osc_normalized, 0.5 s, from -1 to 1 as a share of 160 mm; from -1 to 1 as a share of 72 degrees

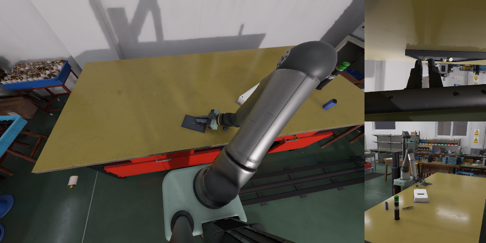R 412 -34 21, 48 74 -47, -87 48 -12, 10. Base. Camera 2 139 643, 55 -9 -83, -16 -99 0

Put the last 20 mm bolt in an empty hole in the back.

[0.001, -0.001, -0.026, 0.000, 0.000, 0.000, 0.82, 0.000, 0.000, 0.000]
